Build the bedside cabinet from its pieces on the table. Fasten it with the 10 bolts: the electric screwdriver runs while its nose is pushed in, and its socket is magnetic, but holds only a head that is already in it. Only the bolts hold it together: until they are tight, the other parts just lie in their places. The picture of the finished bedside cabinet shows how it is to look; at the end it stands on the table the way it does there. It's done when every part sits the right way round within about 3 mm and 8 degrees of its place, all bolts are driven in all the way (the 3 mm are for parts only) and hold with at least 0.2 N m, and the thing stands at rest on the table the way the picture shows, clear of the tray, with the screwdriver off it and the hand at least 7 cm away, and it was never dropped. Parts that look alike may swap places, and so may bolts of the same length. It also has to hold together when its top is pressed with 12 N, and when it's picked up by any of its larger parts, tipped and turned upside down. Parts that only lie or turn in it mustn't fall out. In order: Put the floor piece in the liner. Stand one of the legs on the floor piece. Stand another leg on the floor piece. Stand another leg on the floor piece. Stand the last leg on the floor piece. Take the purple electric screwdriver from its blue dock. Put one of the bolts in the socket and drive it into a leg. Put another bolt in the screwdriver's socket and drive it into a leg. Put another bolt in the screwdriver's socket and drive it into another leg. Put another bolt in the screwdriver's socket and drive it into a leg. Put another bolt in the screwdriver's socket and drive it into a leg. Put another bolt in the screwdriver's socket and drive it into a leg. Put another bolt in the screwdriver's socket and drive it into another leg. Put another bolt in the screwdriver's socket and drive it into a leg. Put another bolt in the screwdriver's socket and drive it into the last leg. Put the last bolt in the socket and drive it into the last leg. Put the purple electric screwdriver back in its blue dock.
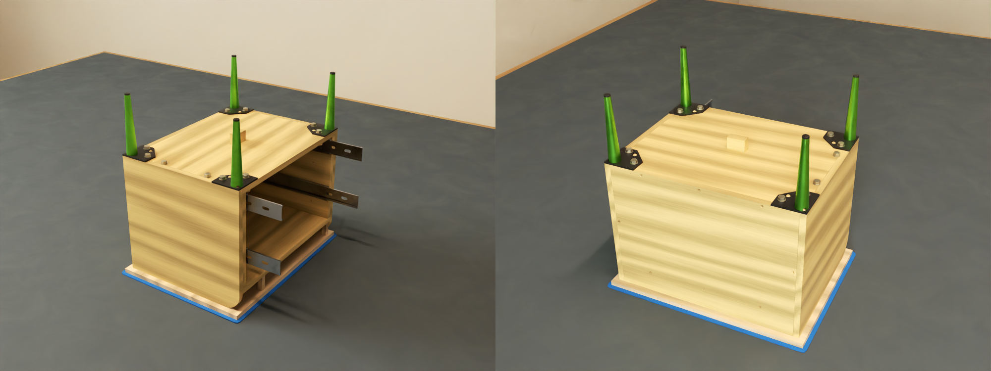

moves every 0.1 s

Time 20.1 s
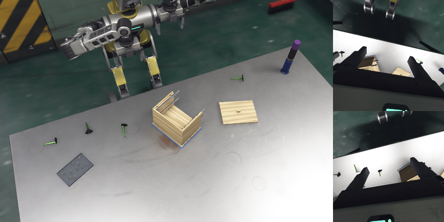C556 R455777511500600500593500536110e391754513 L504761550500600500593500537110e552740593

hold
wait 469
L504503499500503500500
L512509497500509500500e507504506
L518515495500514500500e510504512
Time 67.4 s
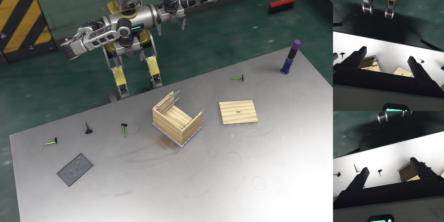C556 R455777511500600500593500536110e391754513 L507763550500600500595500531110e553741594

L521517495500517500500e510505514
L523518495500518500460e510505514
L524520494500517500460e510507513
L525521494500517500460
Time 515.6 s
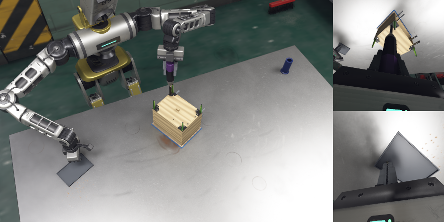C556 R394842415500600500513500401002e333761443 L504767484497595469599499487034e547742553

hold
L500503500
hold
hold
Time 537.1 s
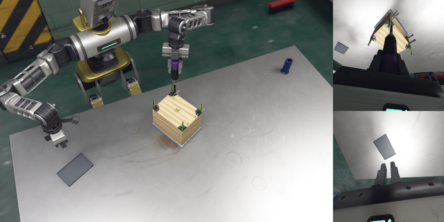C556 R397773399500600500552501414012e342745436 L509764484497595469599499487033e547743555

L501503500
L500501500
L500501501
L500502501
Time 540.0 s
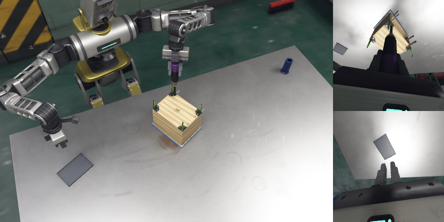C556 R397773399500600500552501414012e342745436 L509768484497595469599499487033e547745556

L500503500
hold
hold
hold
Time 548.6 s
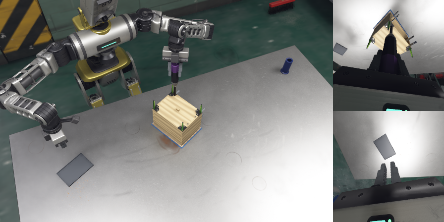C556 R397773399500600500552501414012e342744436 L509769484497595469599499488033e547759547

L500494500
L500492500e501490501
L501484498e501484498
L501477495e500480495
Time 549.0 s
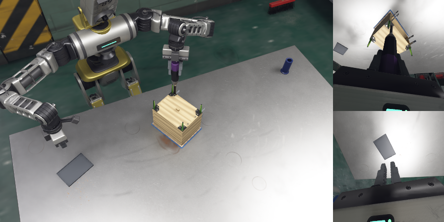C556 R397773399500600500552501414012e341743436 L509765484497595469599499487033e547754547

Re501501500 L503471486e498474489
L505466477e496465486
L507466470e493463483
L507468464e490462482
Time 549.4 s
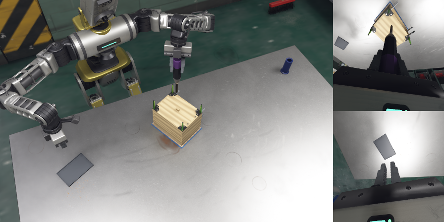C556 R397773399500600500552501415012e341743436 L511751474497595470599500487033e545740541

L508478460e487467482
L510486455e486476477
L511496454
L510508455
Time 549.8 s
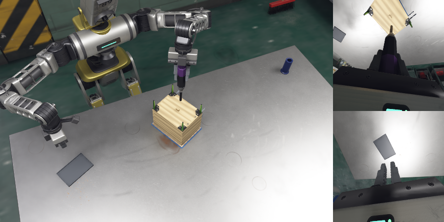C556 R397773399500600500552501415012e342743436 L516745455496595470599500487033e539729530

L508518458
L507525464
L505525474
L504522484
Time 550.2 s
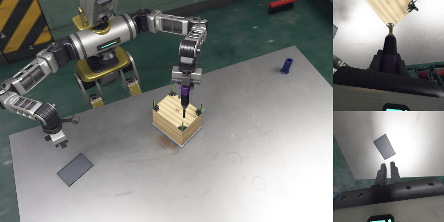C556 R397773399499600500552501414012e341743436 L519755439497595470599499487033e535733520

L502515492
L500508498
L499503501
L499500501
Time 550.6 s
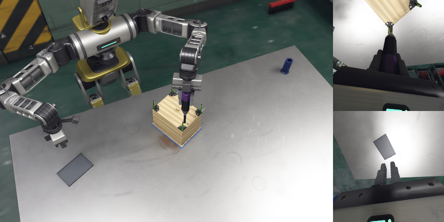C556 R397773399500600500552501414012e341743436 L519760437497595469599499487033e535736519

hold
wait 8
L500500500
L500507500e502501503
L501514500
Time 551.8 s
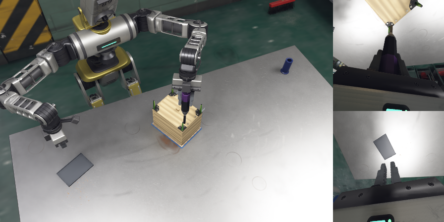C556 R397773399500600500552501414012e341743436 L519761437497595469599499487033e535736520

L501515500
L500511501
L500506501
L500503500
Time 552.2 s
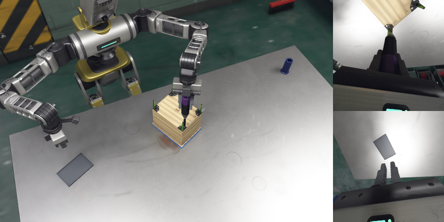C556 R397773399500600500552501414012e341743436 L519767437497595469599499487033e536739521

L500502500
L500502500
L500502500
L500502501
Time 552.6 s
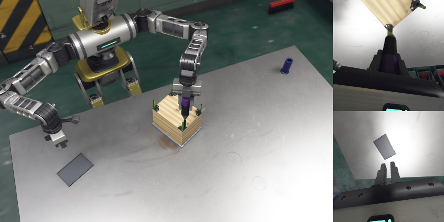C556 R397773399500600500552501414012e341743436 L519768437497595469599499487033e537739521

L500503501
L500504500
hold
L500503500
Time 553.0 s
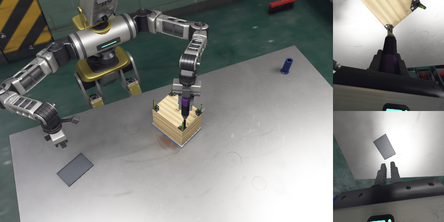C556 R397773399500600500552501414012e341743436 L519768437497595469599499487033e537740521

hold
hold
L500503500
L500504501
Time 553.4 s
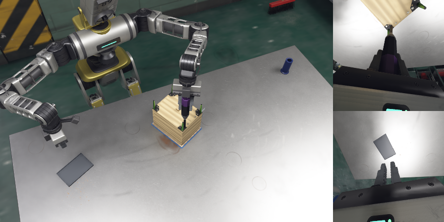C556 R397773399500600500552501414012e341743436 L519768437497595469599499487033e537740521

L500505500
L500505500
hold
hold
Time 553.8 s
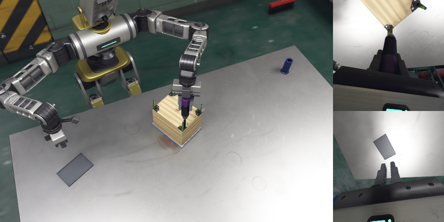C556 R397773399500600500552501414012e341743436 L519769437497595469599499488033e537740521

hold
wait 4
L501502500
L501499500
L500495500
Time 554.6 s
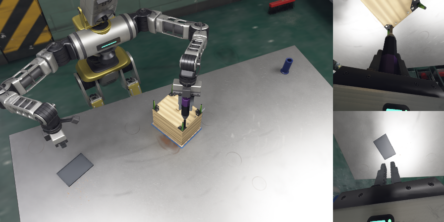C556 R397773399500600500552501414012e341743436 L519768437497595469599499487033e537740521

L500492500
L500486501
L500478501
L499480500
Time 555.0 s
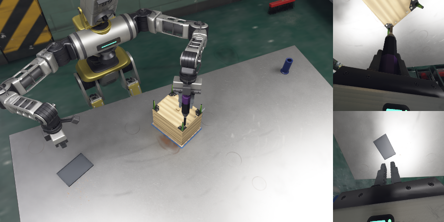C556 R397773399500600500552501414012e341743436 L520763437497595470599499487033e536737520

L499487500
L500493500
hold
hold
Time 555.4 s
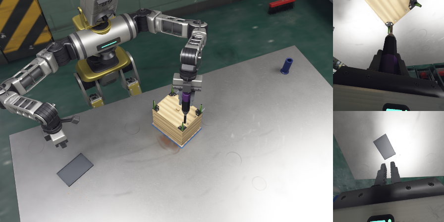C556 R397773399500600500552501414012e341743436 L520760437497595469599499487033e535736519

hold
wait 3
L494498502
L484498504e499496501
L471497506
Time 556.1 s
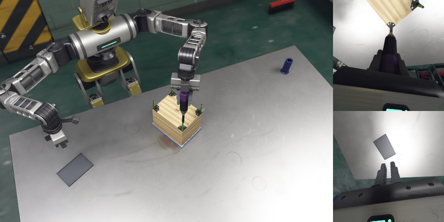C556 R397773399499600500552501414012e342743436 L516760438497595469599499487033e535735519

L461496508
L464495507
L475494504
L498494498
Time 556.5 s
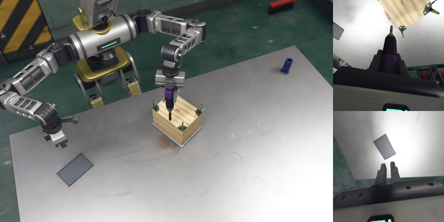C556 R397773399500600500552501414012e342744436 L502758440497595469599499487033e533733517

L524494493
L534498491
L527504493
L514506496
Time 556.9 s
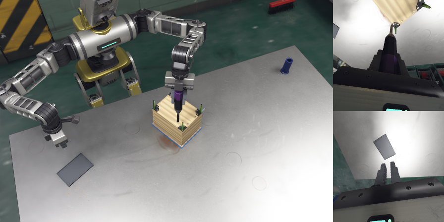C556 R397773399500600500552501415012e342744436 L513758437496595470599500487033e533734518

L505505499
hold
L500500501
hold
hold
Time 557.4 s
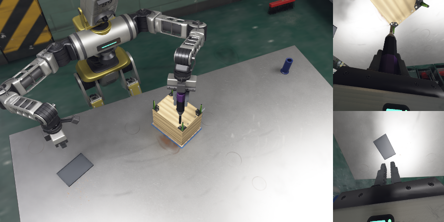C556 R397773399500600500552501414012e342744436 L514760437497595469599499487033e534735518

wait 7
L500500500
L500508500e502501502
L500516500
L500515500
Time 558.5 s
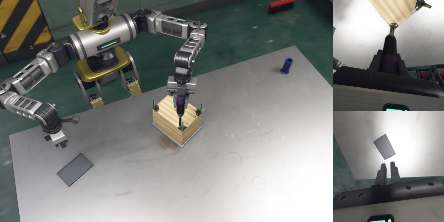C556 R397773399500600500552501414012e342743436 L514765437497595469599499487033e535737519

L499510501
L499505501
L500503501
L500502500
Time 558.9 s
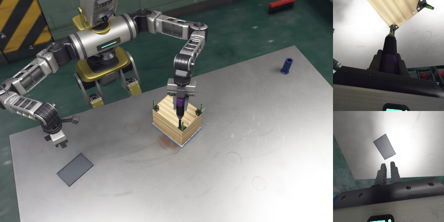C556 R397773399500600500552501414012e342743436 L514768437497595469599499487033e536739519

L500502500
L500502500
L500503500
hold
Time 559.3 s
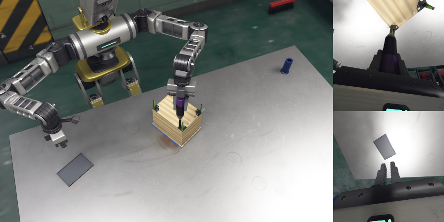C556 R397773399500600500552501414012e341743436 L514768437497595469599499487033e536739519

L500503500
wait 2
L500503500
L500504500
L500505500
L500506500
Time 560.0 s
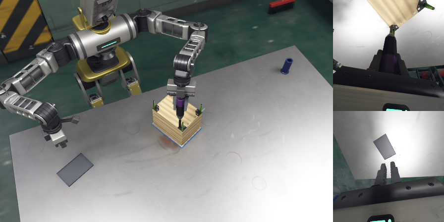C556 R397773399500600500552501414012e341743436 L514768437497595469599499487033e536739519

hold
hold
hold
hold
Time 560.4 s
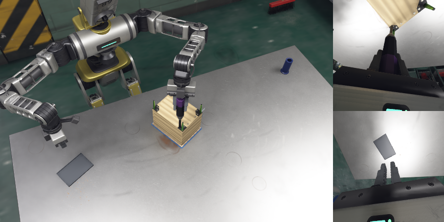C556 R397773399500600500552501414012e341743436 L514769437497595469599499488033e536739519

hold
hold
hold
L500502500
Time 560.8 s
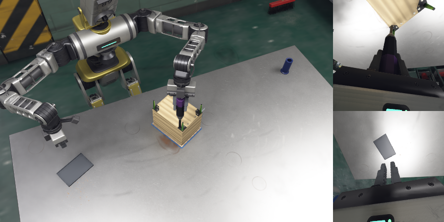C556 R397773399500600500552501414012e341743436 L514769437497595469599499488033e536740519

L500498500
L500495500
L500492500
L500486501
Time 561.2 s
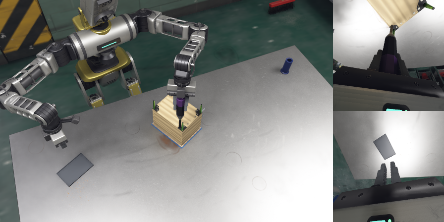C556 R397773398500600501552501414012e342743436 L514768437497595469599499487033e535739519

L500479501
L499480500
L499486500
L500493500
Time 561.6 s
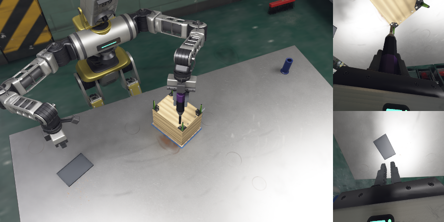C556 R397773399500600500552501414012e342743436 L514761437497595469599499487033e534735518

hold
hold
hold
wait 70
L499496500
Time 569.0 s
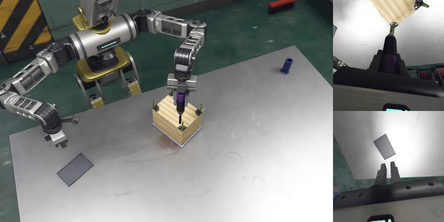C556 R397773399500600500552501414012e342743436 L514760437497595469599499487033e534735518

L499485500
L500472501
L505464504500498500500e493480500
L514464508500495500500
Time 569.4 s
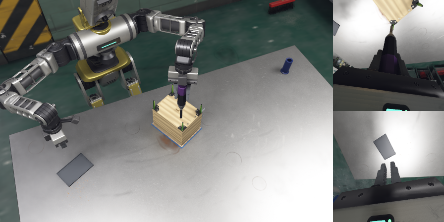C556 R397773399500600500552501414012e342743436 L516748438497595470599500490033e532730517

L529473516500491500500
L541484523500487500500
L547491526499486500500
L548494526500487500500e513499525
